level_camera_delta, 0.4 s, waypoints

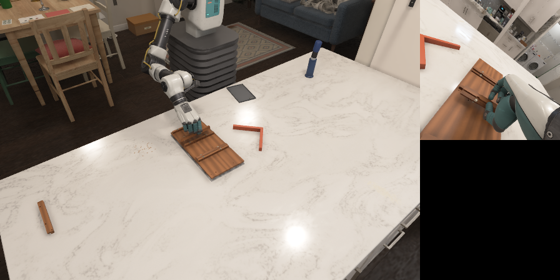R -67 783 908, 13 98 -14, 54 -19 -82, 0, tips 17 35 106, 19 55 108, 7 44 66, -10 42 59, -21 41 53. Base. Camera 832, -1 67 74, 100 1 0

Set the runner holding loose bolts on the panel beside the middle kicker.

R510510504500500500500t500504498i501497498m500500500r500500500l500500500 B500500500
